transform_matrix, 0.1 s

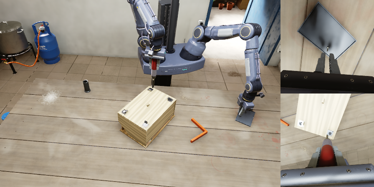R 330 -209 330, -1 1 -100, -42 -91 0, 31. L 530 339 47, 0 0 -100, 99 -13 0, 10. Base. Camera 1309 -476 1033, -73 14 -67, 18 98 1
right matrix: 0.906 -0.424 -0.010 0.330 -0.424 -0.906 0.005 -0.209 -0.011 -0.001 -1.000 0.330; gripper: 0.031
left matrix: 0.130 0.992 -0.005 0.530 0.992 -0.130 0.001 0.339 0.000 -0.005 -1.000 0.047; gripper: 0.010
base: 0.000 0.000 0.000

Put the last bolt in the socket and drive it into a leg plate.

right matrix: 0.906 -0.424 -0.010 0.330 -0.424 -0.906 0.006 -0.208 -0.011 -0.001 -1.000 0.331; gripper: 0.022
left matrix: 0.130 0.992 -0.005 0.530 0.992 -0.130 0.001 0.341 0.000 -0.005 -1.000 0.044
